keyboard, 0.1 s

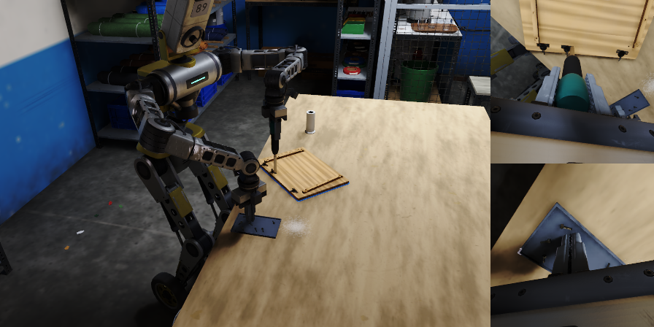R -15 873 1124, 1 100 0, 77 -1 64, 2. L 84 704 1393, 1 100 1, 33 0 -94, 36. Base. Camera 888, -2 51 86, 100 4 0

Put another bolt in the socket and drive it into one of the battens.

R> x2 L> f2 x10
